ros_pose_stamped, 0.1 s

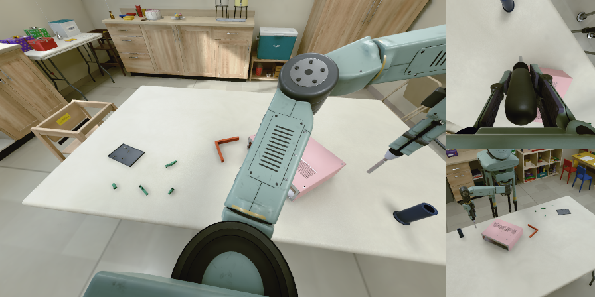R 579 -450 280, 0 0 -100, -70 71 0, 32. Base. Camera 234 10 576, 65 9 -75, 13 -99 0
pose: {position: {x: 0.5793, y: -0.4501, z: 0.2804}, orientation: {x: -0.379, y: 0.925, z: 0.001, w: 0.001}}
gripper: {position: 0.0322}
base: {forward: 0.0000, left: 0.0000, turn_left: 0.000}

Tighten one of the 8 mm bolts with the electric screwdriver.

pose: {position: {x: 0.6035, y: -0.4080, z: 0.2807}, orientation: {x: -0.373, y: 0.928, z: 0.004, w: 0.002}}
gripper: {position: 0.0000}
